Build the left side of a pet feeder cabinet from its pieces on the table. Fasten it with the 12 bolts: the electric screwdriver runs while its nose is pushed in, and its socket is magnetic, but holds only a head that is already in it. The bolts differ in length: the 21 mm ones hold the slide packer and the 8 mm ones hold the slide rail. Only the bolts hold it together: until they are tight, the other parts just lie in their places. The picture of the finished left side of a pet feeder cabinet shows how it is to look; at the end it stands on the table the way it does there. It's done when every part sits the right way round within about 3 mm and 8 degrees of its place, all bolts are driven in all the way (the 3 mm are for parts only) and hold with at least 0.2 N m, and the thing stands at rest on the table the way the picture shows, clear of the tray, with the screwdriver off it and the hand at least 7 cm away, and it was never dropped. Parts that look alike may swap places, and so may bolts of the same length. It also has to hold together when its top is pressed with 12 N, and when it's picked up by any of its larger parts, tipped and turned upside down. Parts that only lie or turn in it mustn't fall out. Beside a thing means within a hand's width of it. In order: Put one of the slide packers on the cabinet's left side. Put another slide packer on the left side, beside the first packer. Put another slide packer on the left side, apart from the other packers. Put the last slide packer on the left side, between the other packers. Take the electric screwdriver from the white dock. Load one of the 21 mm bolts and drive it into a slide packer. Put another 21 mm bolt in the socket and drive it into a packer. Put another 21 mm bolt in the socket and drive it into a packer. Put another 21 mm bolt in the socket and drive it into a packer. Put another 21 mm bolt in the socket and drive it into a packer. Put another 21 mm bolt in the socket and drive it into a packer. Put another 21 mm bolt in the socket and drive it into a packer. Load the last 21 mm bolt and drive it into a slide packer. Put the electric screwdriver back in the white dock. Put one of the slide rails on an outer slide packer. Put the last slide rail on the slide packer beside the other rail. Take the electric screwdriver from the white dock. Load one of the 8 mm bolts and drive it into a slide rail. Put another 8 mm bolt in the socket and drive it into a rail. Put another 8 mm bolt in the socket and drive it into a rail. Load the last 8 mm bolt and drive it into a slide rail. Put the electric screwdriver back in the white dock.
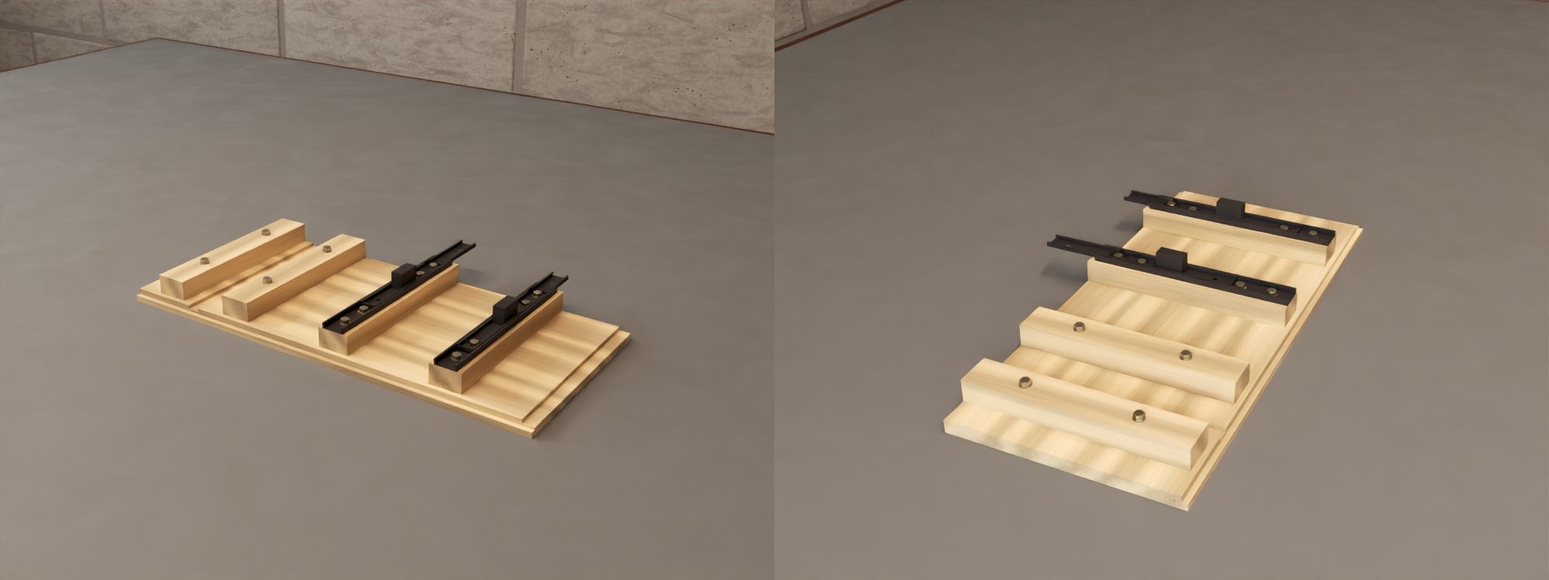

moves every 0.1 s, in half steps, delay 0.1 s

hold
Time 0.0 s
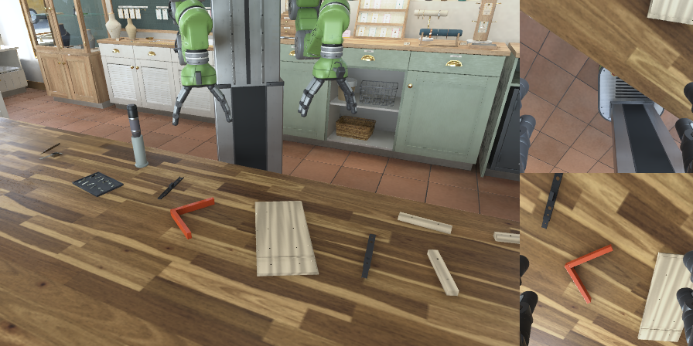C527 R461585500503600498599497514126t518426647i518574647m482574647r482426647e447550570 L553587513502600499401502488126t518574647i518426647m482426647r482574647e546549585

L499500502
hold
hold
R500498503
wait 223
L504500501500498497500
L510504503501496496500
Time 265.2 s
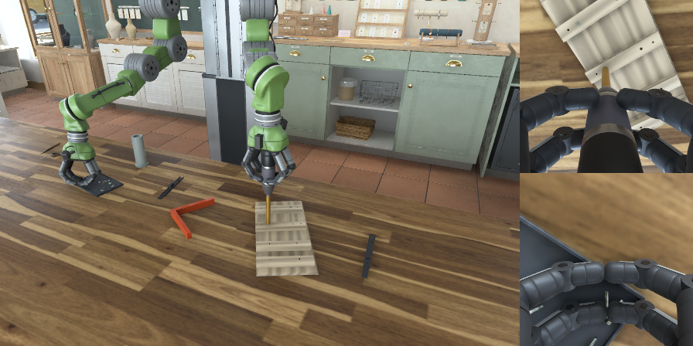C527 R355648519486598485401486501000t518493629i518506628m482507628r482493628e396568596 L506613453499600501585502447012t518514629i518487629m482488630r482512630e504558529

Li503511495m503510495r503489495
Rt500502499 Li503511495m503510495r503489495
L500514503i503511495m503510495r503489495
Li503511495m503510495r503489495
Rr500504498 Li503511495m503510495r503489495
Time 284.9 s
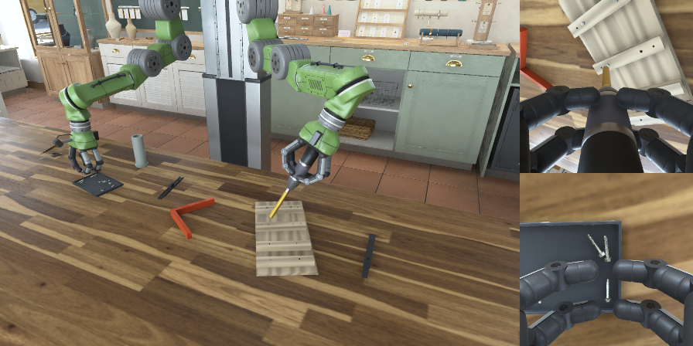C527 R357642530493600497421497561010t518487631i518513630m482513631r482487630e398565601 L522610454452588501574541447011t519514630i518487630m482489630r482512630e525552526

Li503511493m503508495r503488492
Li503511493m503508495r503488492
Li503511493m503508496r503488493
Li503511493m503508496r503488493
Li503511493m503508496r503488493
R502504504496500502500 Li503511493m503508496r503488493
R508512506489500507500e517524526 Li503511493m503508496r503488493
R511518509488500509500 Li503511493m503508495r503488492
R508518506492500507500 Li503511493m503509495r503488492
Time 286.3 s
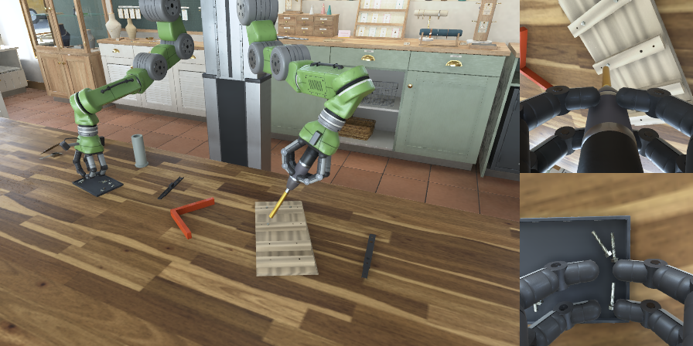C527 R359646530488599491421497561010t518487631i518513631m482513631r482487630e401570606 L522610454452588501574541447011t519514630i518487630m482489630r482512631e525553526

R509502495 Li503511493m503508495r503488492
R508498496 Li503511493m503508495r503488492
R505494497 Li503511493m503508496r503488493
R501488498500506497500 Li503511493m503508496r503488493
R493484502501522496500 Li503511493m503508496r503488493
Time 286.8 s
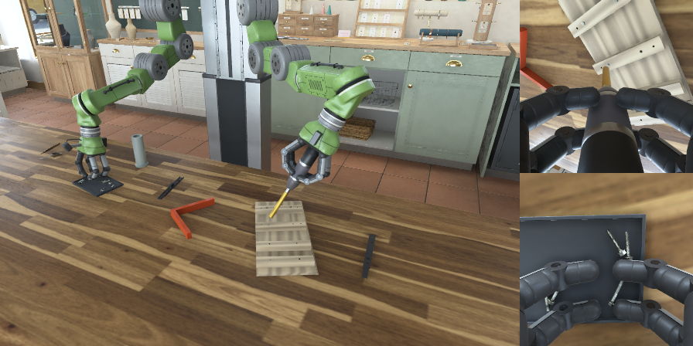C527 R361646528488599491421497561010t518487631i518513631m482513631r482487630e401570605 L522610454452588501574541447011t519514630i518487630m482489630r482512631e525553526

R486482504502536494500 Li503511493m503508496r503488493
R482484506506548492500 Li503511493m503508496r503488493
R482486504506552492500 Li503511493m503508496r503488493
R482488504505548494500 Li503511493m503508495r503488492
R486490504504536495500 Li503511493m503508495r503488492
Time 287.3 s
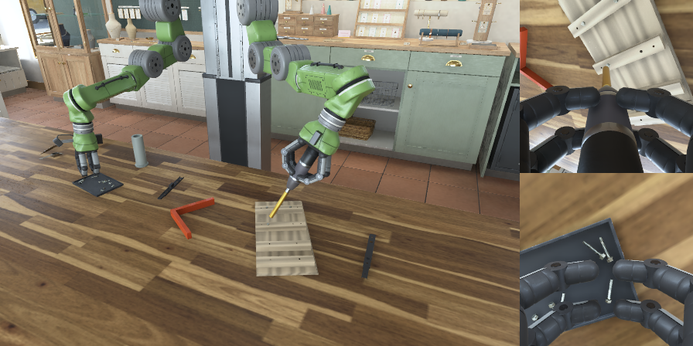C527 R357642528492600498451498587010t518487631i518513631m482513631r482487630e398565600 L522610454452588501574541447011t519514630i518487630m482489630r482512631e525553526

R493494505504518498500 Li503511493m503508496r503488493
Li503511493m503508496r503488493
R500500503500500500500 Li503511493m503508496r503488493
Li503511493m503508496r503488493
Li503511493m503508496r503488493
Li503511493m503508496r503488493
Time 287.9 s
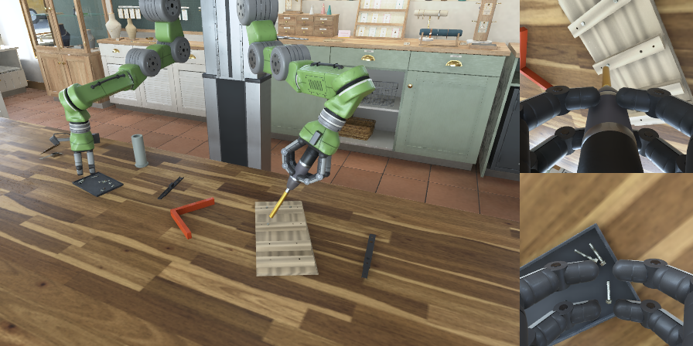C527 R356642529493600500459497591010t518487631i518513631m482513631r482487630e397564599 L522610454452588501574541447011t519514630i518487630m482489630r482512631e525553526

Li503511493m503508496r503488493
Li503511493m503508496r503488493
Li503511493m503508495r503488492
Li503511493m503508495r503488492
Li503511493m503508496r503488493
Li503511493m503508496r503488493
Li503511493m503508496r503488493
Li503511493m503508496r503488493
Li503511493m503508496r503488493
Li503511493m503508496r503488493
Li503511493m503508496r503488493
Li503511493m503508495r503488492
Li503511493m503508495r503488492
Li503511493m503508496r503488493
Li503511493m503508496r503488493
Li503511493m503508496r503488493
Li503511493m503508496r503488493
Li503511493m503508496r503488493
Li503511493m503508496r503488493
R500502503500500503500 Li503511493m503508496r503488493
R502508504504498508500e507516498 Li503511493m503508495r503488492
R503514505506498515500 Li503511493m503508495r503488492
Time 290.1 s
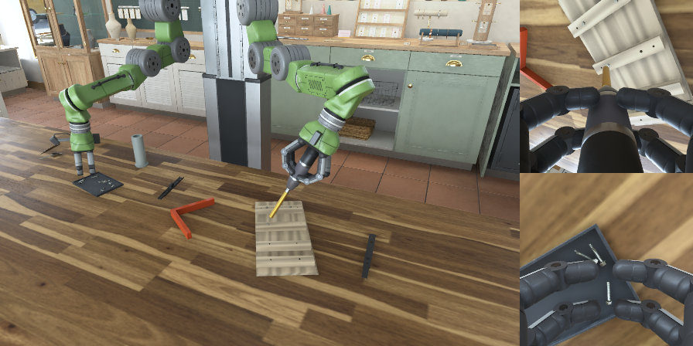C527 R356642529492600501459496591010t518487631i518513631m482513631r482487630e397565599 L522610454452588501574541447011t519514630i518487630m482489630r482512631e525553526

R505518507509498517500 Li503511493m503508496r503488493
R503518505508498516500 Li503511493m503508496r503488493
R502518504 Li503511493m503508496r503488493
R500514503 Li503511493m503508496r503488493
R499510502 Li503511493m503508496r503488493
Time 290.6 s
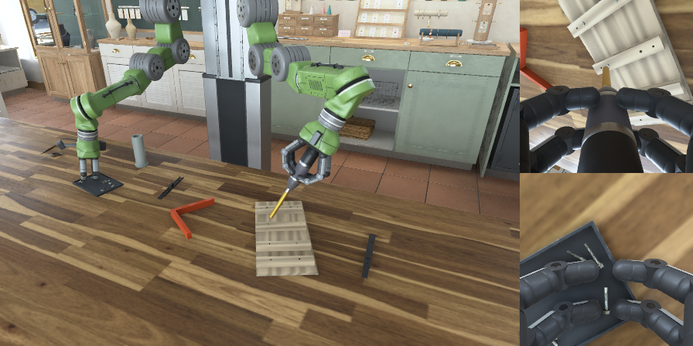C527 R357647529481598506458486590010t518487631i518513631m482513631r482487630e400568598 L522610454452588501574541447011t519514630i518487630m482489630r482512631e525553526

Li503511493m503508496r503488493
R500504503 Li503511493m503508496r503488493
Rt500502500i500498500m500498500r500500501 Li503511493m503508496r503488493
Rt500502499i500498499m500498499r500501500 Li503511493m503508496r503488493
Rt500504498i500495497m500495497r500504498 Li503511493m503508495r503488492
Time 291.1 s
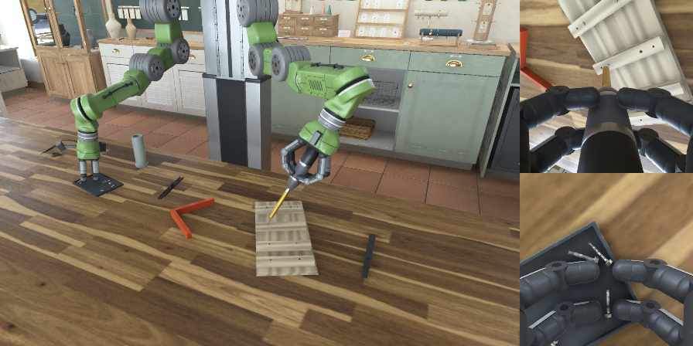C527 R357648529481598506458487590008t518488630i518512631m482512631r482488629e400569598 L522610454452588501574541447011t519514630i518487630m482489630r482512631e525553526

Rt500504498i500494497m500494497r500505498 Li503511493m503508495r503488492
Rt500502499i500497498m500497498r500503499 Li503511493m503508496r503488493
Rt500502499i500497499m500497499r500502500 Li503511493m503508496r503488493
Rt500502500i500498500m500498500r500502501 Li503511493m503508496r503488493
Rm500497500r500502500 Li503511493m503508496r503488493
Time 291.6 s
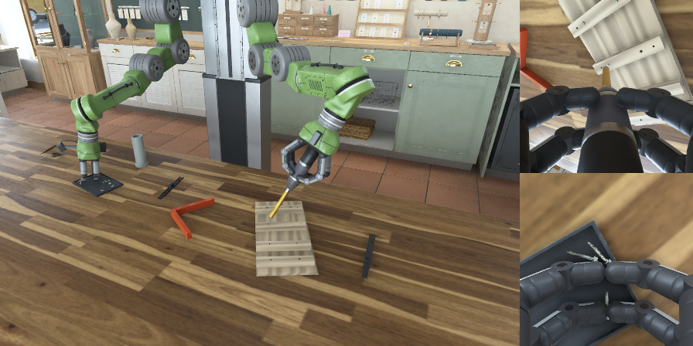C527 R357648529481598506458486590000t518493628i518507628m482507628r482493628e400569598 L522610454452588501574541447011t519514630i518487630m482489630r482512631e525553526

Rt500502500i500498500m500497499r500503500 Li503511493m503508496r503488493
Rt500502499i500497499m500496498r500503499 Li503511493m503508496r503488493
Rt500502499m500496498r500504499 Li503511493m503508495r503488492
Rt500502499i500497499 Li503511493m503508495r503488492
Li503511493m503508496r503488493
Li503511493m503508496r503488493
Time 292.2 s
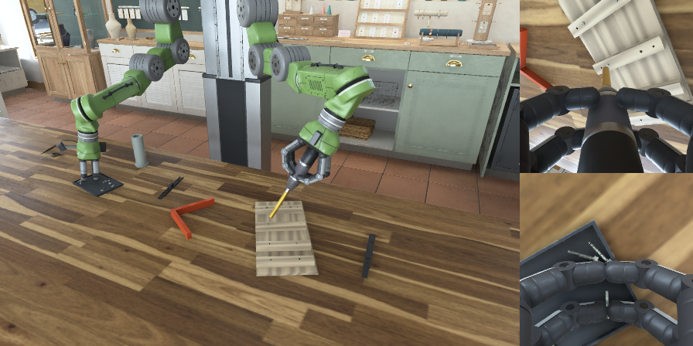C527 R357648529481598506458486590000t518493629i518506629m482508629r482493629e400569598 L522610454452588501574541447011t519514630i518487630m482489630r482512631e525553526

Rm500496498 Li503511493m503508496r503488492
Li503511493m503508496r503488492
R498500503 Li503511493m503508496r503488493
R498496503 Li503511493m503508496r503488493
R498492503 Li503511493m503508496r503488492
R500488503 Li503511493m503508496r503488492
R500486503 Li503511493m503508496r503488492
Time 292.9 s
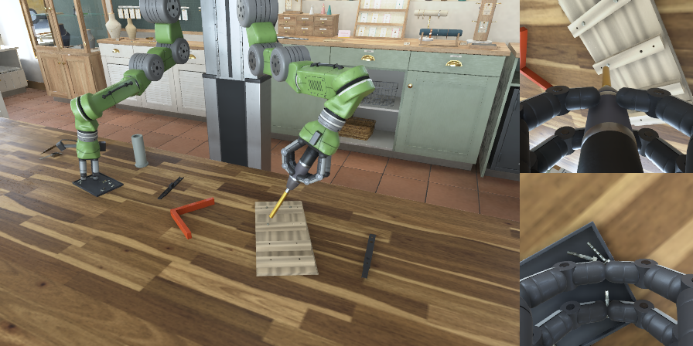C527 R357647529481598506458486590000t518493629i518506629m482507629r482493629e400569598 L522610454452588501574541447011t519514630i518487630m482489630r482512631e525553526

R500482503 Li503511493m503508496r503488493
R499478502 Li503511493m503508496r503488492
R499474502 Li503511493m503508496r503488492
R498474503e500500500 Li503511493m503508496r503488492
R499478504 Li503511493m503508496r503488492
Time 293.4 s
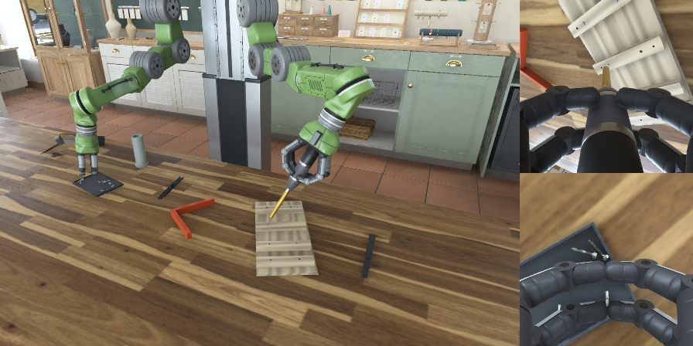C527 R357641529480598506458487590000t518493629i518506629m482507629r482493629e400567599 L522610454452588501574541447011t519514630i518487630m482489630r482512631e525553526

R500484503 Li503511493m503508496r503488492
Li503511493m503508496r503488492
Li503511493m503508496r503488492
Li503511493m503508496r503488492
Li503511493m503508496r503488492
Li503511493m503508496r503488492
Li503511493m503508496r503488492
Li503511493m503508496r503488492
Li503511493m503508496r503488492
Li503511493m503508496r503488492
Li503511493m503508496r503488492
Li503511493m503508496r503488492
Li503511493m503508496r503488492
Li503511493m503508496r503488492
Li503511493m503508496r503488492
Li503511493m503508496r503488492
Li503511493m503508496r503488492
Li503511493m503508496r503488492
Li503511493m503508496r503488492
Li503511493m503508496r503488492
Li503511493m503508496r503488492
Li503511493m503508496r503488492
Li503511493m503508496r503488492
Li503511493m503508496r503488492
Li503511493m503508496r503488492
Li503511493m503508496r503488492
Li503511493m503508496r503488492
Li503511493m503508496r503488492
Li503511493m503508496r503488492
Li503511493m503508496r503488492
Li503511493m503508496r503488492
Li503511493m503508496r503488492
Li503511493m503508496r503488492
Li503511493m503508496r503488492
Li503511493m503508496r503488492
Li503511493m503508496r503488492
R499498502501496498500 L493494505i503511493m503508496r503488492
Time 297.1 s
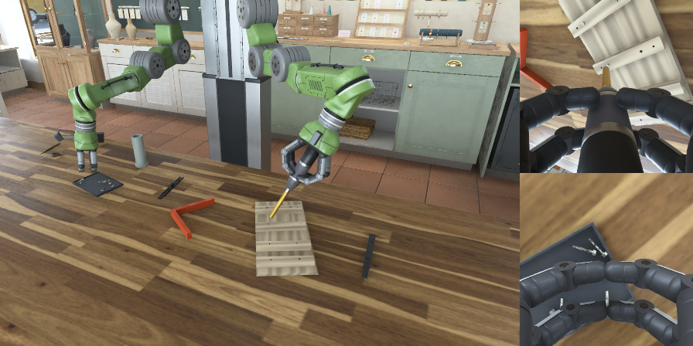C527 R357639529481598506458486590000t518493629i518506629m482507629r482493629e400567599 L522610454452588501574541447011t519514630i518487630m482489630r482512631e525554526

R500498500500488497500e498508499 L484492510i503511493m503508496r503488492
R502498497499476494500 L470490515503500500500i503511493m503508496r503488492
R507496495501464493500 L458490521504498498500i503511493m503508496r503488492
R509492492502452491500 L443486527507498498500i503511493m503508496r503488492
R510494490500440490500 L431486532507498498500i503511493m503508496r503488492
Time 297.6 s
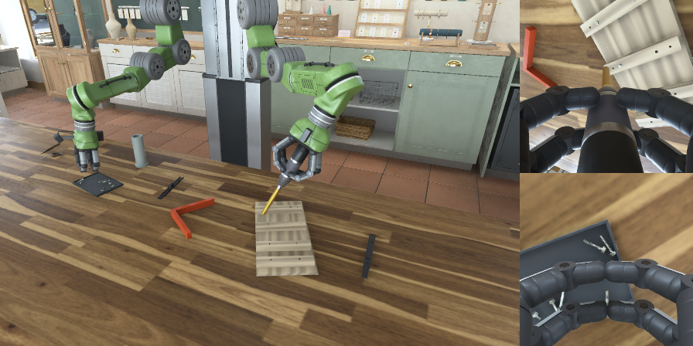C527 R358639528484599503441488580000t518493629i518506629m482507629r482493629e400568599 L516608457453588502575542449011t519514630i518487630m482489630r482512630e521554528

R513492490497428488500 L419482535507498498500i503511493m503508496r503488492
R517490488496420489500 L406482538508498499500i503511493m503508496r503488492
R520488491493416489500 L401480542510498497500i503511493m503508496r503488492
R521488493492416491500 L401480542510498497500i503511493m503508496r503488493e456502529
R521486496488416493500 L401480542510498497500i503511493m503508496r503488493
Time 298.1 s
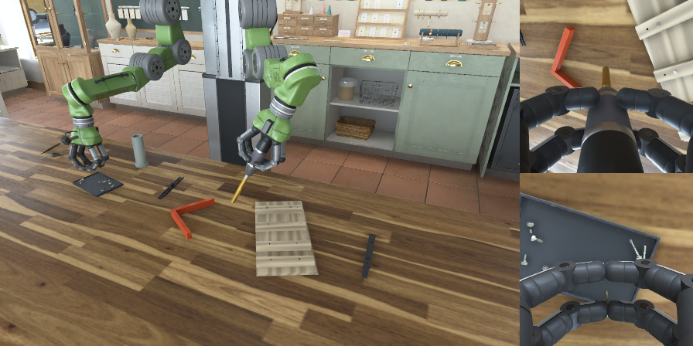C527 R363637525494600493403496525000t518493629i518506629m482507629r482493629e399568600 L494605466455589507577543453011t518514630i518487630m482489631r482512630e510554537

R522484497487414494500 L401482542510498497500i503511493m503508496r503488493e461510523
R523484500485416496500e500506513 L402482543510498497500i503512493m503508496r503488493e463512521
R522486505481416498500 L404484544510498497500i503512493m503508496r503488493e465516518
R521484506477416500500 L402480543508498499500i503512492m503508495r503489492e465510516
R518486509476418501500e500510516 L404482541508496499500i503512492m503508495r503489492
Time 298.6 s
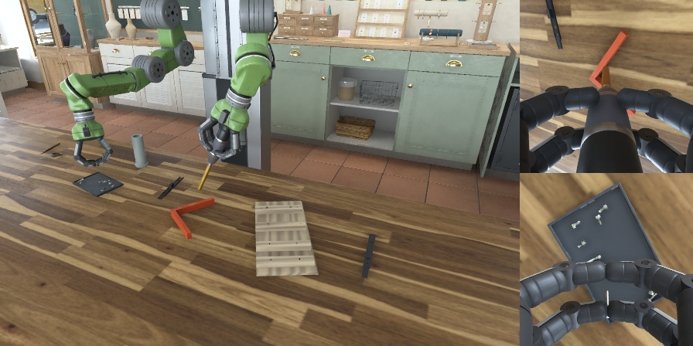C527 R370633525508598480412497452000t518493629i518506629m482507629r482493629e400571604 L469601476458590513580543458012t518515630i518487630m482489631r482512631e500557544

R515484510475418503500 L404480541510496497500i503512493m503508496r503489493e465506508
R515486510473420505500 L402480543510498497500i503512493m503508496r503489493
R514492514471420508500 L402486543510498497500i503512493m503508496r503489493
R510486513465420508500 L402478540508498499500i503512493m503508496r503489493
R509492517464422510500 L404482541510496497500i503512493m503508496r503489493
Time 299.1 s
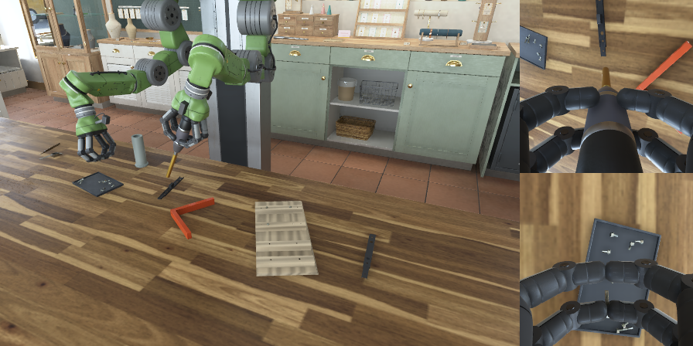C527 R374630527522592467466476409000t518493629i518506629m482507629r482493629e400575609 L444597487460590518582544464012t518515630i518487630m482489631r482512630e492559547

R508492516463424511500 L402482543508496496500i503512493m503508496r503489493
R503494515460426515500 L404482541508498496500i503512493m503508496r503489493
R502496514458426515500 L405484540507498498500i503512493m503508496r503489493
R501496511456428517500e493510505 L405482540507496498500i503512493m503508496r503489493
R498496509454430517500 L407484541507496498500i503512493m503508496r503489493
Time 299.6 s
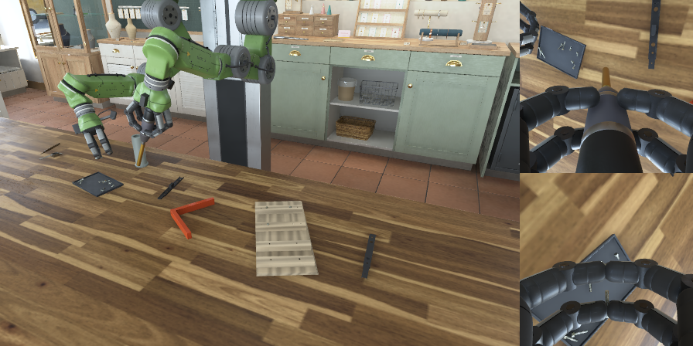C527 R375628530538582457530445422000t518493629i518506629m482507629r482493629e401580613 L419594497463590524585543470012t518515630i518487630m482489631r482512630e481555547

R497500508451432520500 L407482541507496498500i503512493m503508496r503489493e449490490
R496502505450434522500e488520499 L407484541507496498500i503512493m503508496r503489493
R496500502449436523500 L412484537507498498500i503512493m503508496r503489493
R494498501446438523500 L421482535507498498500i503512493m503508496r503489493
R496502499443440524500 L438488527506498499500i503512493m503509496r503489493
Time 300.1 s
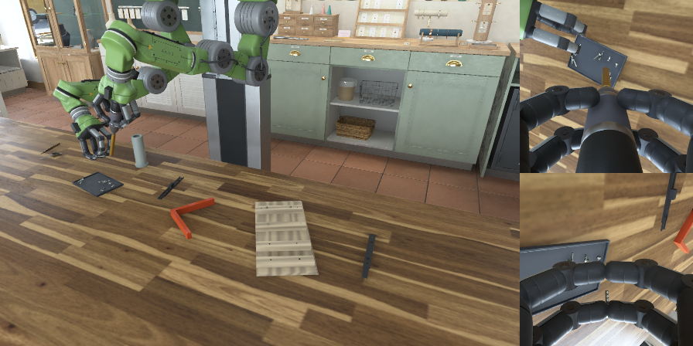C527 R373628531554568450574434490000t518493629i518506629m482507629r482493629e398585613 L393590508466589530587542475012t518515630i518487630m482489631r482512630e466550545

R494500495442442525500 L449488523504498501500i503512493m503509496r503489493
R495500491439446528500e480512489 L466490517503498500500i503512493m503509496r503489493
R496500489439448528500 L479494511i503512492m503509495r503489493
R497498488441454527500 L491494505i503512493m503509496r503489494
R497496488445460525500 Li503512493m503509496r503489494
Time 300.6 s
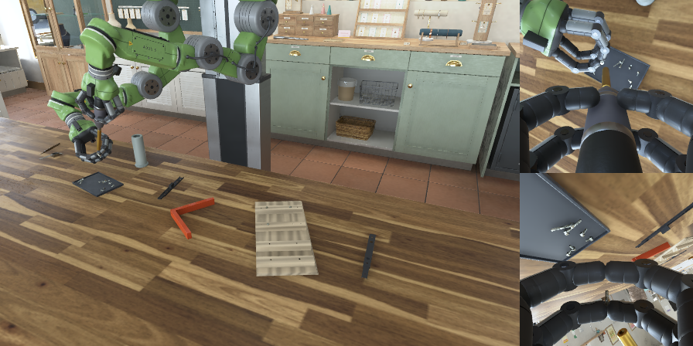C527 R371628528564555446576461551000t518493629i518506629m482507629r482493629e394588611 L383589512466589532588542477012t518515630i518487630m482489631r482512630e460548544

R499496489454468522500e485506490 Li503512493m503509496r503489494
R500496490462474519500 Li503512493m503509495r503489493
R502496494472482513500 Lt500492495i503512493m503509495r503489493
R502496497480488509500 L504498501i503512493m503509495r503489493
R501496498489494507500 Li503512493m503509495r503489493
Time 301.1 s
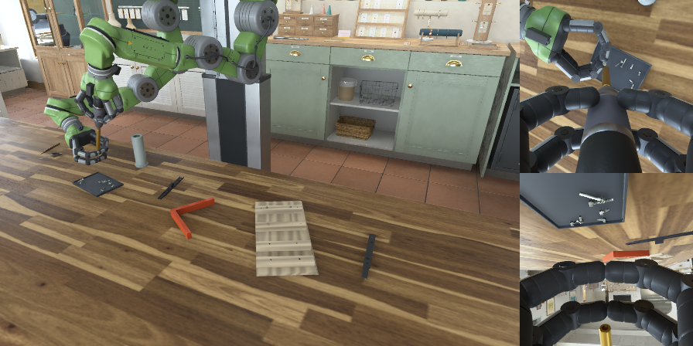C527 R371627525570546445564495577000t518493629i518506629m482507629r482493629e390590609 L383588512466589531588542477012t518515630i518487630m482489631r482511631e460548544

Li503512493m503509495r503489493
Li503512493m503509495r503489493
R504500501 Li503512493m503509495r503489493
Li503512493m503509495r503489493
Li503512493m503509495r503489493
Li503512493m503509495r503490493
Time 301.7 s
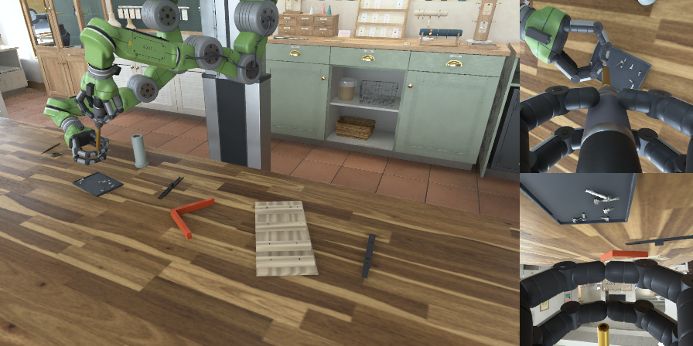C527 R371627524570546445563499578000t518493629i518506629m482507629r482493629e390591609 L383589512466589531588542477012t518515630i518487630m482489631r482511630e460548544

Li503512493m503509495r503490493
Li503512493m503509495r503490493
Li502511493m503509495r503490493
Li502511493m503509496r503490494
Li502511493m503509496r502490494
Li502511493m502509495r502490494
Li502511493m502509495r502490494
Li502511493m502509495r502490494
Li502511493m502509495r502490494
Li502511493m502509495r502490494
Li502511493m502509495r502490494
L502496504498498499500i502511493m502508495r502490494
L494492508496496492500t500493495i502510494m502507496r502491494e484498500
L486486514494494485500i502510494m502507496r502491495
L481484518491492483500i502509494m502506496r502492495e465490506
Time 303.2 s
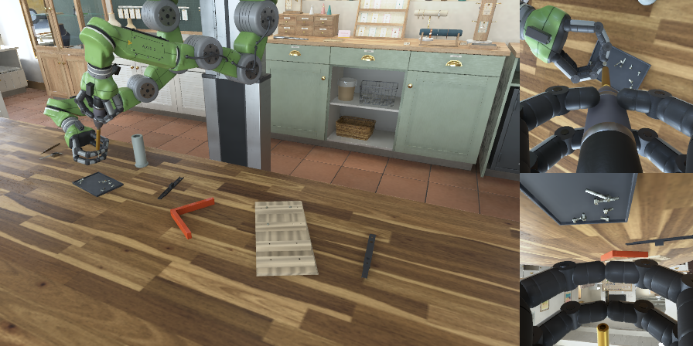C527 R371627524570546445563499578000t518493629i518506629m482507629r482493629e390591609 L383588512467590530589540478012t518515630i518487630m482489631r482512630e459548545

Re498496499 L481486518491492483500t500494496i502509495m502506497r502492496
L490490513i502509495m502506497r502492496e478498503
Re497492498 Li502509495m502506497r502493496
Li502509495m502506497r502493496
L504494498i502509495m502506497r502493496
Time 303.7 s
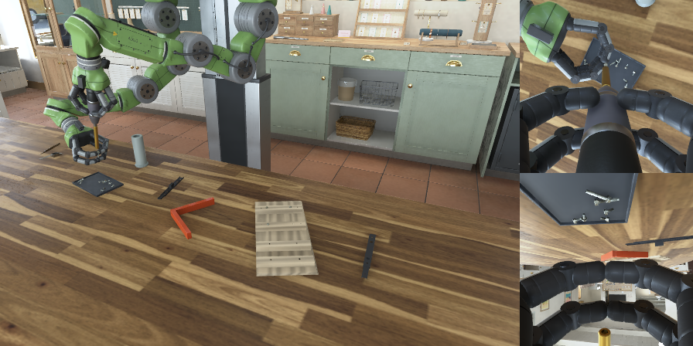C527 R371627524570546445563499578000t518493629i518506629m482507629r482493629e390590609 L379587515476594524594529480012t518515630i518487630m482489631r482511630e453546546

Li502508495m502506497r502493496
Li502508495m502506497r502493496
Li502508495m502506497r502493496
Li502508495m502506497r502493496
Li502508495m502506497r502493496
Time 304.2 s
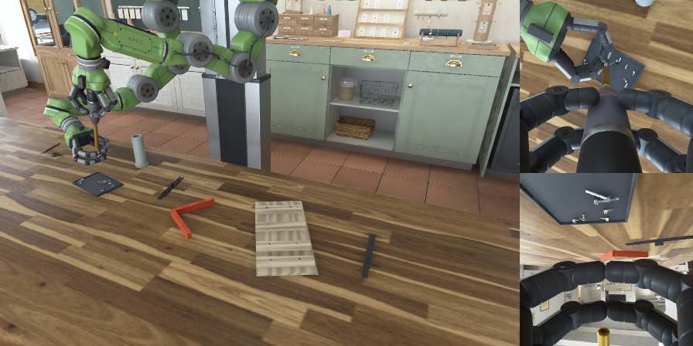C527 R371627524570546445563499578000t518493629i518506629m482507629r482493629e390591609 L379587515476594524594529481012t518515630i518487630m482489631r482511630e453546546

Li502508495m502506497r502493496
Li502508495m502506497r502493496
Li502508495m502506497r502493496
Li502508495m502506497r502493496
Li502508495m502506497r502493496
Li502508496m502506497r502493496
Li502508496m502506497r502493496
Li502508496m502506497r502493496
Li502508495m502506497r502493496
R502496501 Li502508495m502506497r502493496
R502492497 Li502508496m502506497r502493496
R504488495 Li502508496m502506497r502493496
R504486495 Li502508496m502506497r502493496
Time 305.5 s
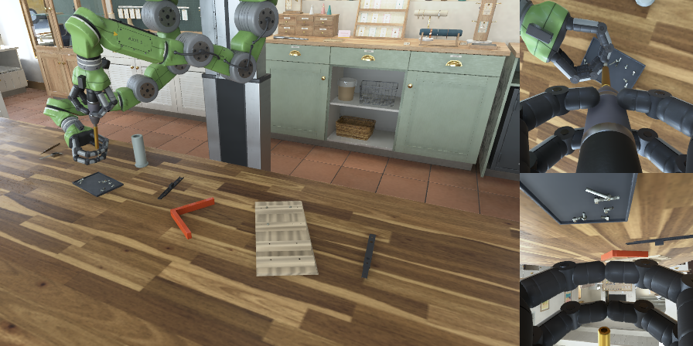C527 R371626524570546445563499578000t518493629i518506629m482507629r482493629e390590608 L379587515476594524594529481012t518515630i518487630m482489631r482511630e453546546

R504486495 Li502508496m502506497r502493496
R505486497 Li502508496m502506497r502493496
R504488498 Li502508496m502506497r502493496
R504490501 Li502508496m502506497r502493496
R504492501 Li502508496m502506497r502493496
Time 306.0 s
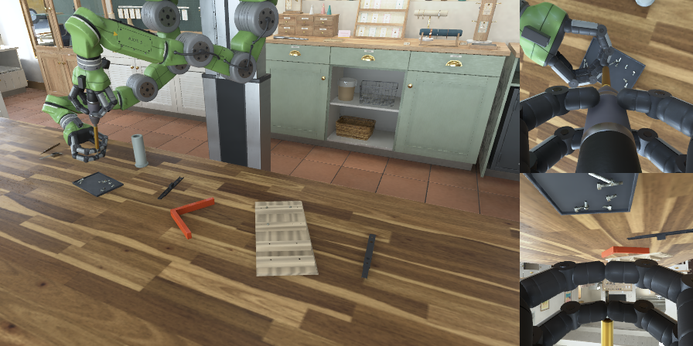C527 R371624523569546445563499578000t518493629i518506629m482507629r482493629e390590608 L379587515476594524594529481012t518515630i518487630m482489631r482511630e453546546

R504494501 Li502508496m502506497r502493496
Li502508496m502506497r502493497
R503496502 Li502508496m502506497r502493497
Li502508496m502506497r502493497
R502496501 Li502508496m502506497r502493497
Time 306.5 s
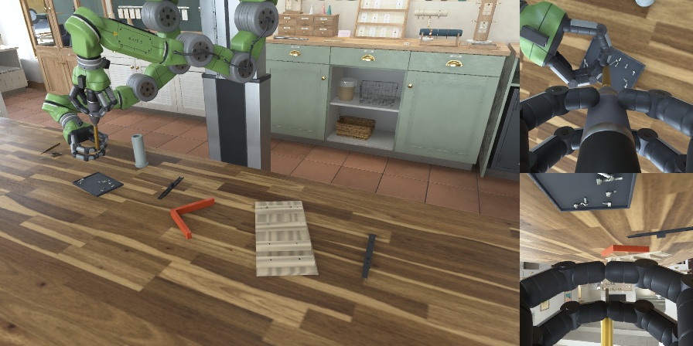C527 R371623523570546445563499578000t518493629i518506629m482507629r482493629e390589608 L379586515476594524594529480012t518515630i518487630m482489631r482511631e453546546

Li502508496m502506497r502493496
R503496500 Li502508496m502506497r502493496
Li502508496m501506497r502493496
R504496498 Li501508496m501506497r502493497
Li501508496m501506497r502493497
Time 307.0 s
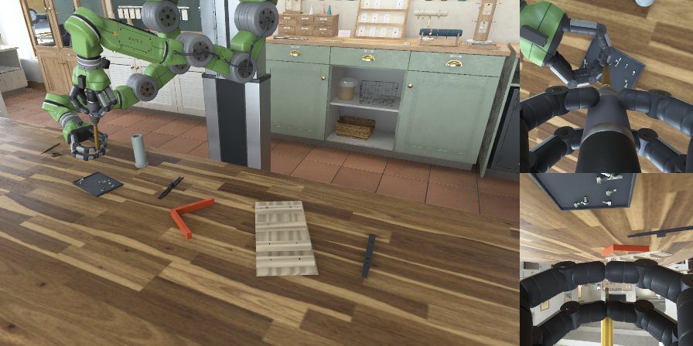C527 R371622523570546445563499578000t518493629i518506629m482507629r482493629e390589608 L379587515476594524594529481012t518515630i518487630m482489631r482511631e453546546

Li501508495m501506496r501493496
Ri500497499m500496499 Li501508495m501506496r501494496
Rt500502500m500497499r500502499 Li501508495m501506496r501494496
Rt500503500m500496499r500503499 Li501508496m501506497r501494497
R502502504t500503499i500496498m500496498 Li501508496m501506497r501494497
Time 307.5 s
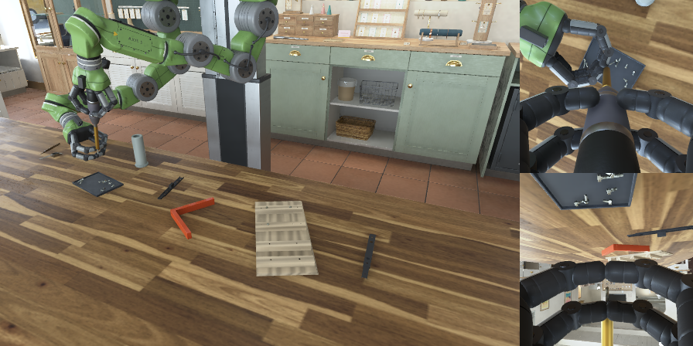C527 R371622522570546445563499578000t518493630i518506629m482506629r482494629e390589608 L379587515476594524594529480012t518515630i518487630m482489631r482511630e453546546

R501508506t500503498r500504498 Li501508496m501506497r501494497
R501512506t500503498m500496498 Li501508496m501506497r501494497
R499514504 Li501508496m501506497r501494497
R498518506 Li501508496m501506497r501494497
R497518508 Li501508496m501506497r501494497
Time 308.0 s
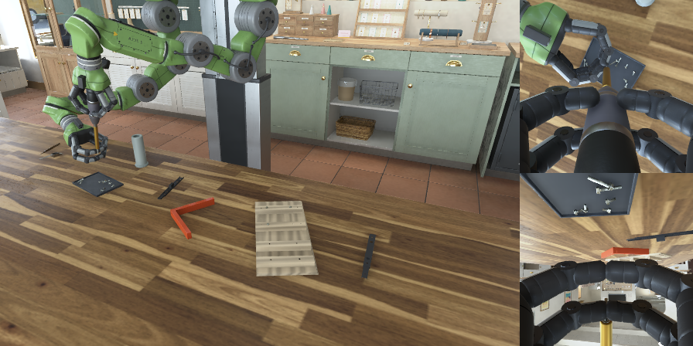C527 R371626523570546445563498578000t518494630i518506629m482506629r482494629e390590608 L379587515476594524594529480012t518515630i518487630m482489631r482511630e453546546

R499514507 Li501508496m501506497r501494497
R502506507 Li501508496m501506497r501494497
Li501508496m501506497r501494497
Li501508496m501506497r501494497
Li501508496m501506497r501494497
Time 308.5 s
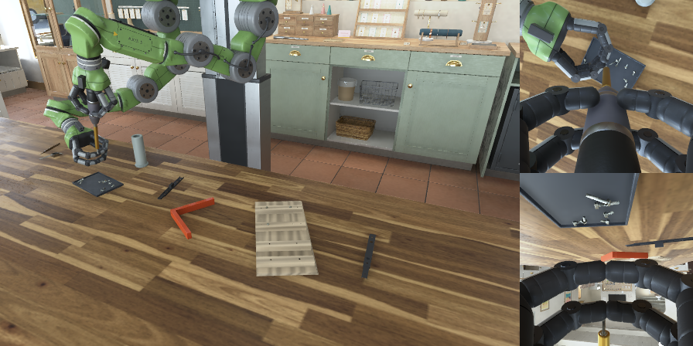C527 R370628524570546445563499578000t518494630i518506629m482506629r482494629e390591609 L379587515476594524594529481012t518515630i518487630m482489631r482511630e453546546

Li501508496m501506497r501494497
Li501508496m501506497r501494497
Li501508495m501506496r501494497
Li501508495m501506496r501494497
Li501508495m501506496r501494497
Li501508496m501506497r501494497
Li501508496m501506497r501494497
